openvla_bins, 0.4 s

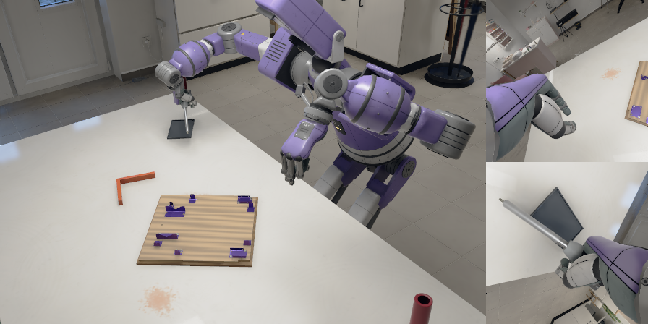R -177 -240 1963, 78 11 62, -61 35 71, 0, tips 35 64 102, 21 41 64, 6 40 64, -10 38 59. L 121 34 1153, 6 84 55, 68 -43 59, 5, tips 15 -32 124, 15 -62 125, 7 -44 74, -10 -41 66. Base. Camera 983, -6 -84 -55

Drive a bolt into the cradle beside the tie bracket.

114 145 58 153 42 89 0 128 128 128 128 128 128 128 128 128 128 128 128 128 128 128 128 128 128 14 128 128 128 128 128 128 128 128 128 128 128 128 128 128 128
